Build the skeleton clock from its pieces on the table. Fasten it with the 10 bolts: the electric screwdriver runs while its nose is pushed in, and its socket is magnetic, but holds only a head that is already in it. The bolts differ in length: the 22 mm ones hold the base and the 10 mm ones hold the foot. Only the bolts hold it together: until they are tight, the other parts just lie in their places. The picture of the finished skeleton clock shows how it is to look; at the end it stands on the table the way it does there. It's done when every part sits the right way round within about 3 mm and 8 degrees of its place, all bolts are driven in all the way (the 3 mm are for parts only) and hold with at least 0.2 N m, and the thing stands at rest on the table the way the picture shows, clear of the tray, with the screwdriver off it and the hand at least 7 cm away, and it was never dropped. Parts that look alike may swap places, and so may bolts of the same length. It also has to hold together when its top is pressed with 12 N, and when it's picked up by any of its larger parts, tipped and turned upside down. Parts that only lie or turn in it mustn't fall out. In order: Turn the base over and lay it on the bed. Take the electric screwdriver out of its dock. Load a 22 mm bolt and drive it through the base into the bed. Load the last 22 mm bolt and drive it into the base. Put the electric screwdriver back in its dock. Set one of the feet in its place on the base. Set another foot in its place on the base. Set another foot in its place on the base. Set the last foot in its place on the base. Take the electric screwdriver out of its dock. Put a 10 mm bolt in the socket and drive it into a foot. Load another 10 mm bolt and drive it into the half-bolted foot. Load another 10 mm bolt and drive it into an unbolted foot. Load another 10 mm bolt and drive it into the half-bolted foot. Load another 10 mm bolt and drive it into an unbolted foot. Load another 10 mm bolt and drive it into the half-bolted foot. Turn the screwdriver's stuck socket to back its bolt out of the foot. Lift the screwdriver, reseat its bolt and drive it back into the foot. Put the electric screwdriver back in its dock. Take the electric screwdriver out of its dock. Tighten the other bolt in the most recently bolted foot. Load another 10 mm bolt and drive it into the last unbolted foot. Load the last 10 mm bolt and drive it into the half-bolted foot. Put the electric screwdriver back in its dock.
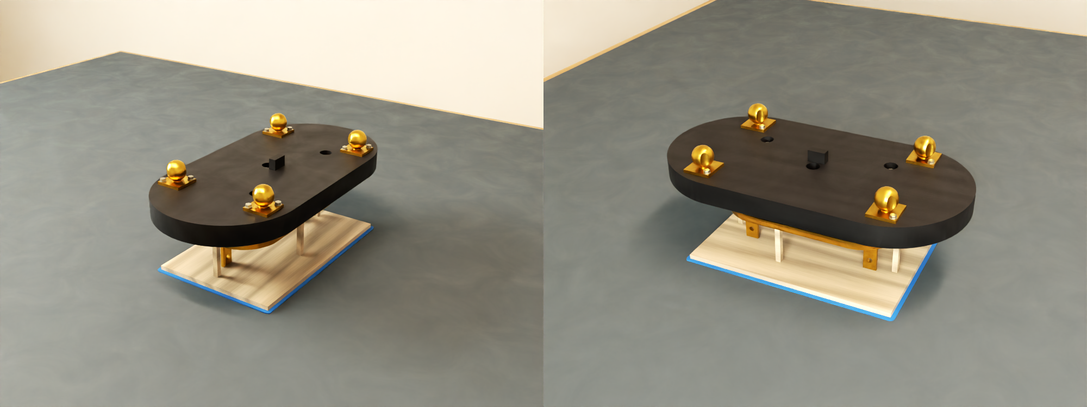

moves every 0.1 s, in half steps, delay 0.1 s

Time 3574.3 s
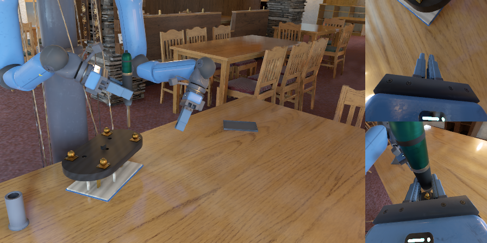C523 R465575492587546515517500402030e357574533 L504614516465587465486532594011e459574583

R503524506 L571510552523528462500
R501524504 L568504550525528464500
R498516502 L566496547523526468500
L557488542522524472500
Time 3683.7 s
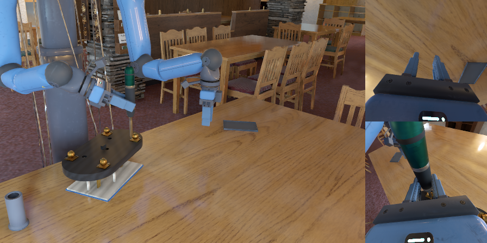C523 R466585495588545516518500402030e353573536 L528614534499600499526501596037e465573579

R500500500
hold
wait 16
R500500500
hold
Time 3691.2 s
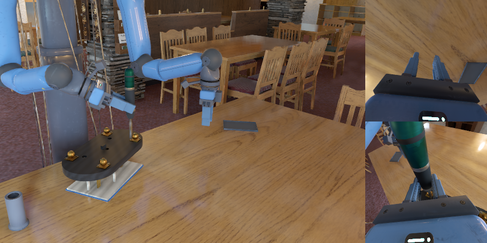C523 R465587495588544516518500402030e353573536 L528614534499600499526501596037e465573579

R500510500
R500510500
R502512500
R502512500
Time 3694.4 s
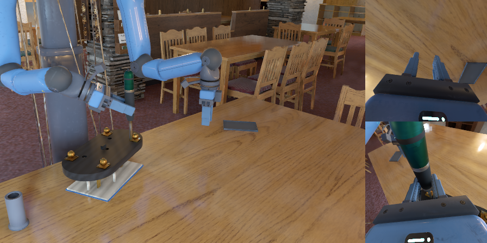C523 R465589495589544516518500402030e353573536 L528614534499600499526501596037e465573579

hold
R502514500
hold
hold
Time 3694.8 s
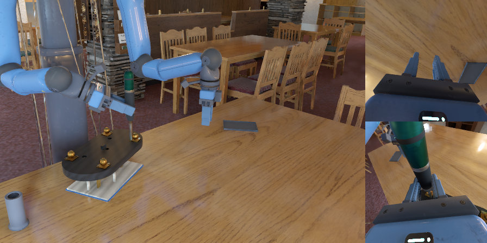C523 R465589495588544516518500402030e353573536 L528614534499600499526501596037e465573579

hold
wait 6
R502512500
hold
hold
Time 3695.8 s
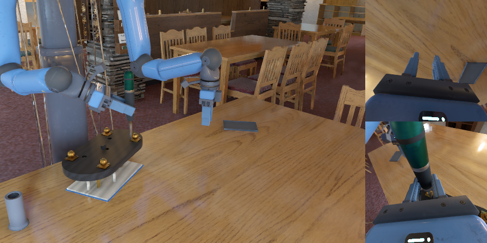C523 R465589495588544516518500402030e353573536 L528614534499600499526501596037e465573579

hold
hold
hold
hold
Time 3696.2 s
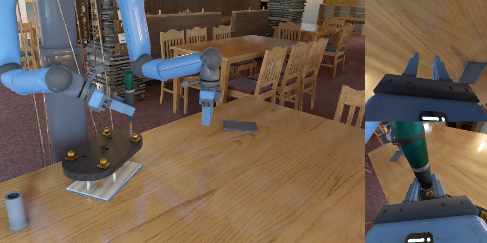C523 R465589495588544516518500402030e353573536 L528614534499600499526501596037e465573579

R502508500
R502500500
R500492498
R500492498
R500490498
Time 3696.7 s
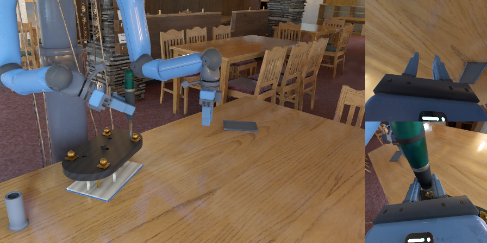C523 R465588495588544516518500402030e353573536 L528614534499600499526501596037e465573579

R500486500
R500486500
R498494502498500498500
hold
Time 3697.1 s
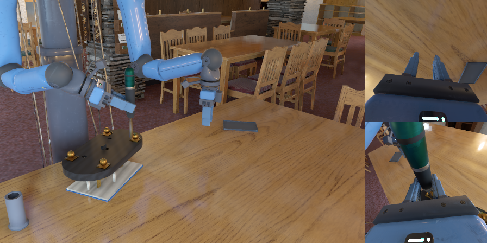C523 R466586495588545516518500402030e353573535 L528614534499600499526501596037e465573579

hold
hold
hold
hold
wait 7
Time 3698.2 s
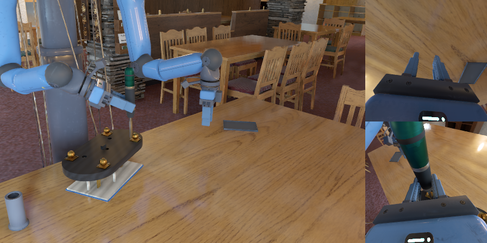C523 R466586495588545516518499402030e353573536 L528614534499600499526501596037e465573579

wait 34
R500496500
R500482500
R498468498
R488462488
R473464472
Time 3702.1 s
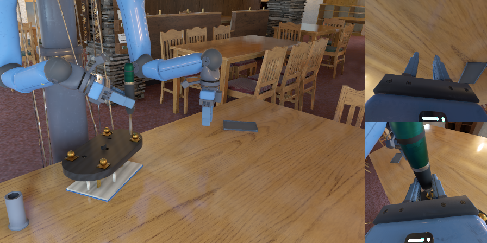C523 R465582495588545516518499402030e353573535 L528614534499600499526501596037e465573579

R454474450
R439488430
R433492419
R433492417
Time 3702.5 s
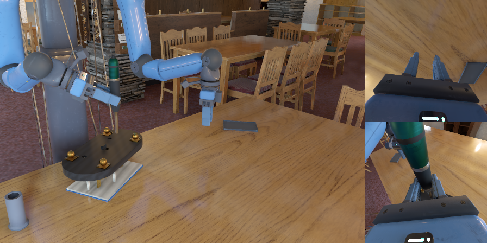C523 R454577482588544516518499402030e357574535 L528614534499600499526501596037e465573579

R433492419
R436492423
R436492427
R437492433
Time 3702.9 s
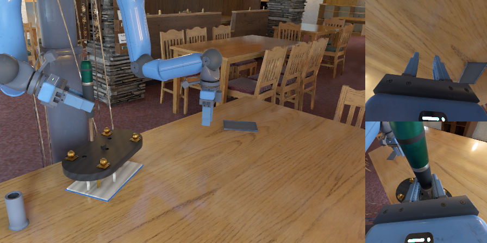C523 R440575465588544516518499402030e362574529 L528614534499600499526501596037e465573579

R449494447
R464498463
R481500483
R493498495
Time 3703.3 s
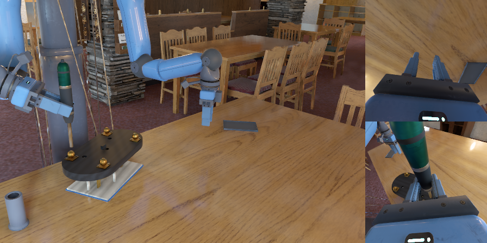C523 R430575454588544516518500402030e364574520 L528614533499600499526501596037e465573579

hold
hold
hold
hold
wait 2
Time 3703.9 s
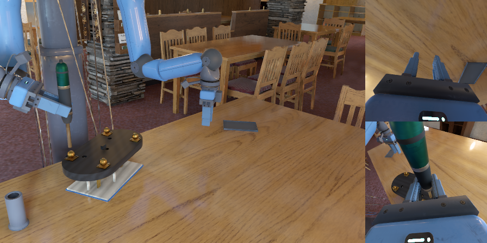C523 R430575454588545516518500402030e364574520 L528614534499600499526501596037e465573579

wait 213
R498500498
R485506484502502500500
R469512468502504500500
R454520448500506500500
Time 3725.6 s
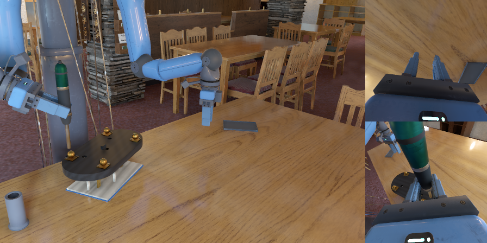C523 R429575453588544515517500401030e364574519 L528614534499600499526501596037e465573579

R445526432498508500500
R440528424500508500500
R440528422500508500500
R440526424498508502500
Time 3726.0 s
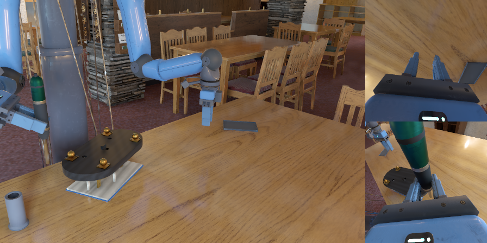C523 R417581439589544511512500401030e363573511 L528614534499600499526501596037e465573579

R443526432498506502500
R455520446500504500500
R472512464500504500500
R487504482
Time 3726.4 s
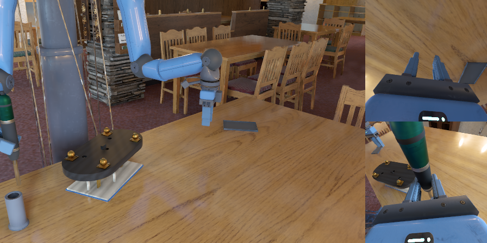C523 R405587424589544507508500400030e360570499 L528614534499600499526501596037e465573579

hold
hold
hold
hold
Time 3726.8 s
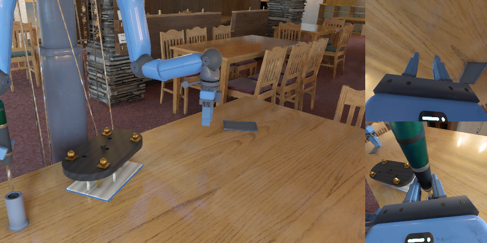C523 R404588422589545506507500400030e359569498 L528614534499600499526501596037e465573579

hold
hold
hold
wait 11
R500510500
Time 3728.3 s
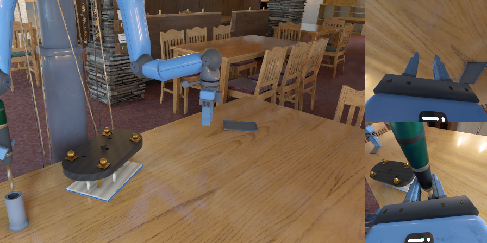C523 R404588422589545506507500400030e359569498 L528614534499600499526501596037e465573579

R500526500
R500538500
R502546500
R500550500
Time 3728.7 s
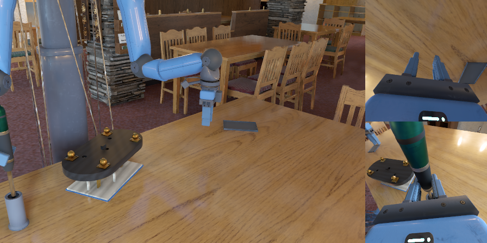C523 R404593422589545506507500400030e360569498 L528614534499600499526501596037e465573579

R498554500
R496550501
R496544501
R498532502
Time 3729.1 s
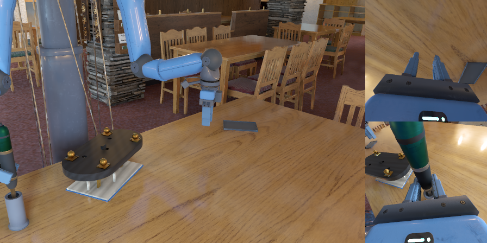C523 R404605422589544506507500400030e359569497 L528614534499600499526501596037e465573579

R500522502
R500516502
R498514502
R498510502
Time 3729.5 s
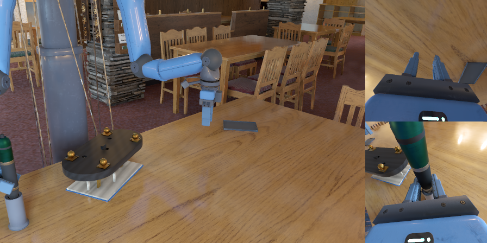C523 R404611422589545506507500400030e359569496 L528614534499600499526501596037e465573579

hold
hold
R500500500
hold
R500502500500500500522
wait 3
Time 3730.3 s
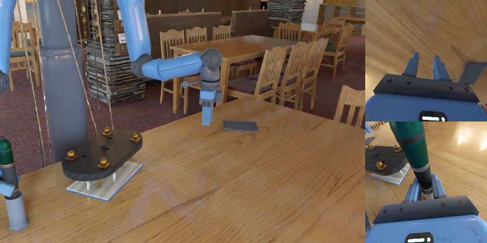C523 R404612422589545506507500400030e359568496 L528614534499600499526501596037e465573579

hold
hold
hold
hold
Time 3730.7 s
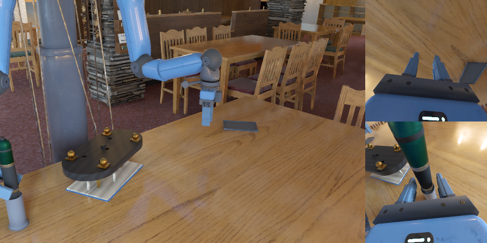C523 R404613422589545506507500400052e359568496 L528614534499600499526501596037e465573579

hold
R500498500
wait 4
R488498500
R471494498
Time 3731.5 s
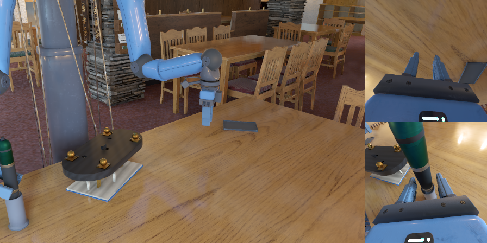C523 R404612422589545506507500400052e359568496 L528614534499600499526501596037e465573579

R457492498
R451492497
R453494499
R462494500
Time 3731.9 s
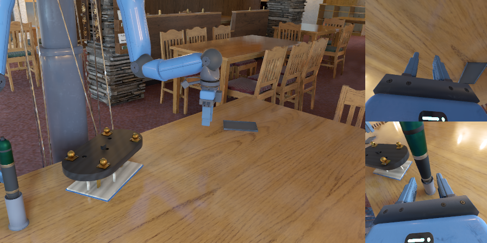C523 R394611421589544506507500400052e357568495 L528614534499600499526501596037e465573579

R478496499
hold
hold
hold
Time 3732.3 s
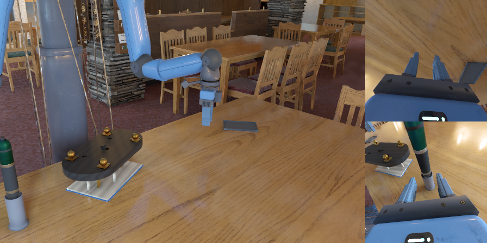C523 R390610421589545506507500400052e355567494 L528614534499600499526501596037e465573579

hold
hold
hold
hold
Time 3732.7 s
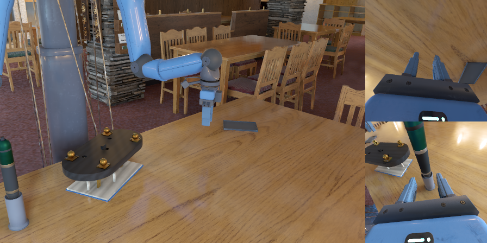C523 R390610421589545506507500400052e355567494 L528614534499600499526501596037e465573579

hold
hold
hold
hold
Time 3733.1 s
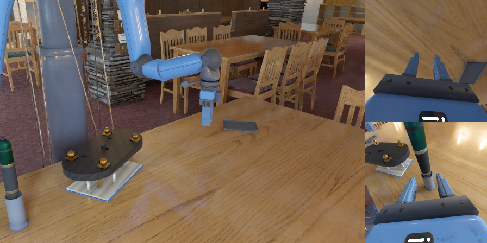C523 R390610421589545506507500400052e355567494 L528614534499600499526501596037e465573579

done
